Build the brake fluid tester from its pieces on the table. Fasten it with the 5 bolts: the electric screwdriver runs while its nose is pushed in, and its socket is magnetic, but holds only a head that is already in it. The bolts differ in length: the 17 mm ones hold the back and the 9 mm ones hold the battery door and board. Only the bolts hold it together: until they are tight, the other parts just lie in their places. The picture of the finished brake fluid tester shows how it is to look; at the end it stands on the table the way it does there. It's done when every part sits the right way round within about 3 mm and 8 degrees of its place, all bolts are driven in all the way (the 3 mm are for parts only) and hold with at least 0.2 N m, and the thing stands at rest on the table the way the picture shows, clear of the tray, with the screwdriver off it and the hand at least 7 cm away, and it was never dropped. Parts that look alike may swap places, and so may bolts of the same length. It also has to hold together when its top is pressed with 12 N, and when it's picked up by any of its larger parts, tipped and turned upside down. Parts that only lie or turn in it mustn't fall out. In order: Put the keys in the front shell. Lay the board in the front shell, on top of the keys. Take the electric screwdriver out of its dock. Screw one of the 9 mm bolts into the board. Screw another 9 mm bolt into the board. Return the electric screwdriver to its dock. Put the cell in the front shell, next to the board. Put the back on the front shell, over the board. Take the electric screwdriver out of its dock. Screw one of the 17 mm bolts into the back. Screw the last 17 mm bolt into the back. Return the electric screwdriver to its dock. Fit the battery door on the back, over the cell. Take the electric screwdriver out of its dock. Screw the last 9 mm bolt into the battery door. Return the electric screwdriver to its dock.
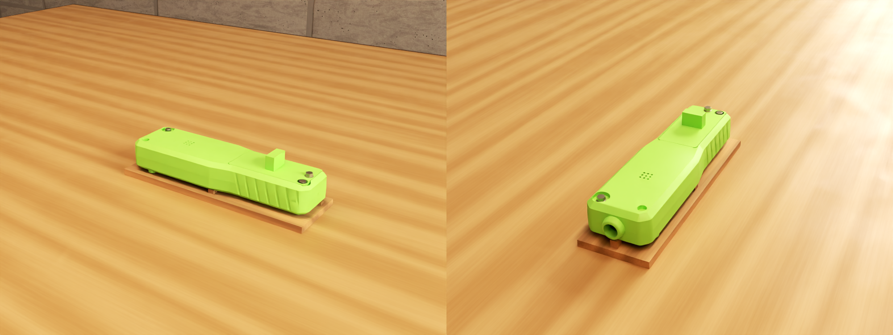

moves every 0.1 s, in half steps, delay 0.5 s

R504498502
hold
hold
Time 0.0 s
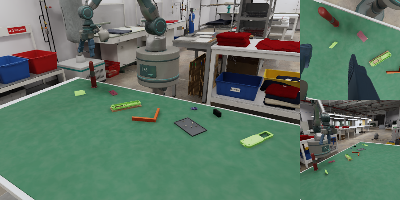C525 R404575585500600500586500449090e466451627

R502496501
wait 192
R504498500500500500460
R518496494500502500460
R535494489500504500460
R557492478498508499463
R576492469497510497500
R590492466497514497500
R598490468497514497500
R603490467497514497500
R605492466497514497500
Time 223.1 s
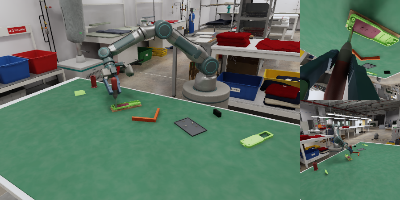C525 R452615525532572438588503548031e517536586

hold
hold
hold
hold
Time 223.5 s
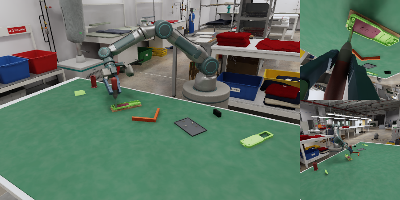C525 R452615525532572438588503548031e517536586

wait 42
R504510500
R500498500
R500494500501500498500
R504494502499500502500
R507498505497500507500
R508500506494500508500
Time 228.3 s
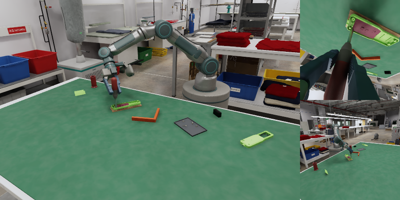C525 R452615525532572438588503548031e517536586

R510500507493500510500
R512502507492500514500
R514500508493500517500
R515502511490500518500
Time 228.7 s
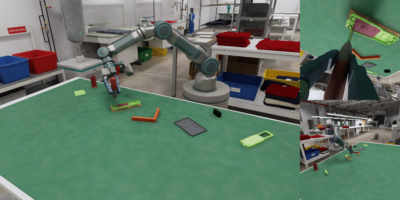C525 R452614525533571438587502548031e518535586

R515504511490500518500
R519504510490500518500
R519504510492500518500
R521504511491500516500
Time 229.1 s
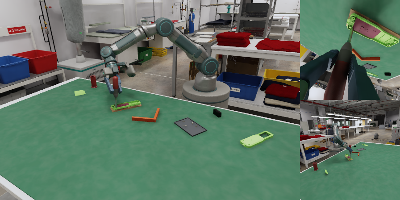C525 R454614527527570434587512548031e522530589

R519504510491498516500
R518502510492498514500
R516502509493500512500
R512502507493500510500
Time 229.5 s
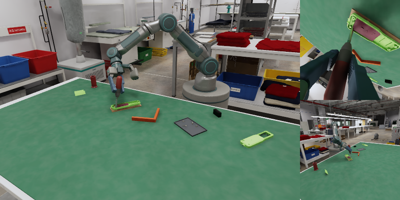C525 R456615528518568429585527546031e527524591

R508502506494500508500
R507500505497500507500
R507492503
R507484503
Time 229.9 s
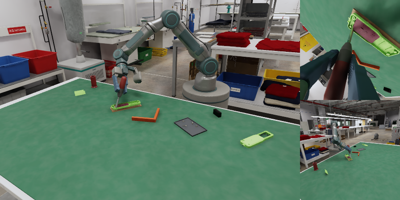C525 R460617530510564424581539544031e530521593

R506480502
R506484502
hold
hold
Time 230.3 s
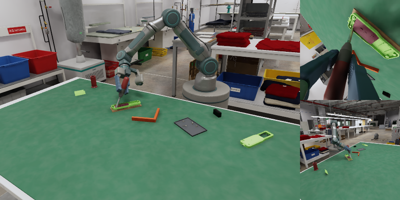C525 R461618531507562421578546542031e531520594

R504496502
hold
R504496502499500502500
R502496501
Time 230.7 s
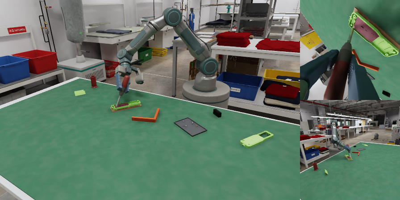C525 R462615531507562422578545543031e533519595

hold
hold
hold
hold
hold
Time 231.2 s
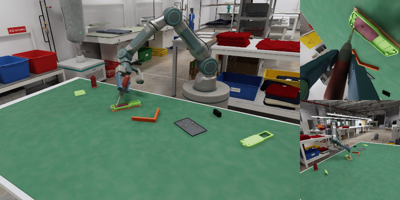C525 R462615531506562422578546542031e533519595

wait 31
R504484502
R504468502
R505444504
R505422504
R504404502
R503394497
R514392487499508497500
R532396476502516496500
